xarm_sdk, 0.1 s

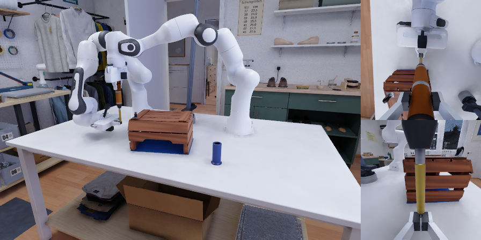R 419 -269 93, -17 98 -4, 98 17 0, 2. L 416 -259 301, 2 -2 -100, -97 -23 -1, 31. Camera 1372 523 468, -88 -38 -29, -39 92 -1
right.set_servo_cartesian([419.4, -269.2, 92.5, 179.1, -87.8, 100.9])
right.set_gripper_position(21)
left.set_servo_cartesian([415.7, -258.7, 300.9, -179.5, -1.5, -76.7])
left.set_gripper_position(327)

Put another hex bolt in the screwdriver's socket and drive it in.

right.set_servo_cartesian([419.2, -269.4, 93.1, 179.9, -87.9, 100.0])
right.set_gripper_position(155)
left.set_servo_cartesian([415.8, -258.8, 301.1, -179.4, -1.5, -76.7])
left.set_gripper_position(0)
